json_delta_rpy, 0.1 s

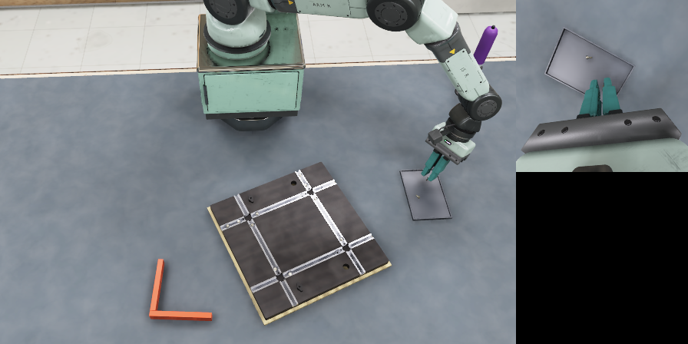R 283 437 37, 22 -29 -93, -78 -62 1, 10. Camera 1001 -31 1071, -58 3 -81, 5 100 0

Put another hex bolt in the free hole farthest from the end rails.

{"arm": {"position": {"x": -0.6, "y": 0.4, "z": 7.0}, "rotation": {"roll": -2.6, "pitch": -2.1, "yaw": 0.0}, "grip": 0.21}}
